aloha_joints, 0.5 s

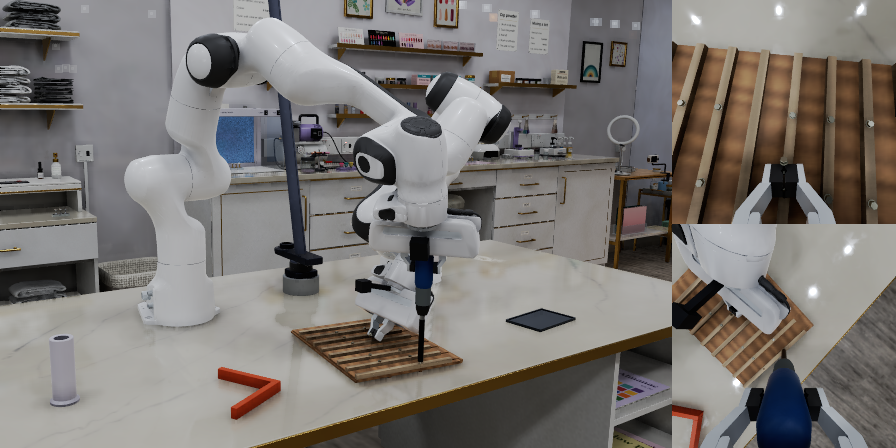R joints 11 23 11 105 17 59 -118, 615 -93 210, -23 26 -94, 76 64 -1, 34. L joints 5 48 45 122 52 -3 70, 463 -87 32, 0 -59 -81, -100 1 0, 2. Camera 1574 -923 509, -82 54 -17, 55 84 1
[0.087, 0.842, 0.785, 2.125, 0.907, -0.044, 1.215, 0.02, 0.185, 0.409, 0.200, 1.840, 0.292, 1.036, -2.067, 0.43]

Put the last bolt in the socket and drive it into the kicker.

[0.088, 0.854, 0.784, 2.120, 0.906, -0.049, 1.211, 0.04, 0.185, 0.413, 0.200, 1.850, 0.293, 1.020, -2.071, 0.00]
